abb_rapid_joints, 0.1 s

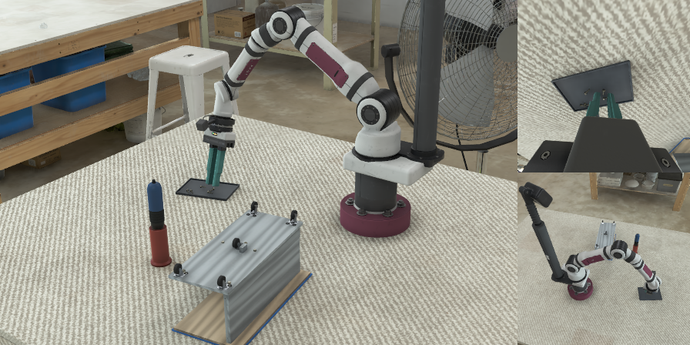R joints 88 49 93 16 48 62, 94 -442 31, 31 0 -95, 6 100 2, 13. Camera 1475 824 887, -71 -57 -41, -61 79 -3
MoveAbsJ [87.6,49.2,92.6,15.5,48.0,61.7], vmax, fine, tool0;
g_MoveTo 13.1;

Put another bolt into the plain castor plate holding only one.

MoveAbsJ [92.7,51.6,90.9,23.0,56.2,47.3], vmax, fine, tool0;
g_MoveTo 20.1;
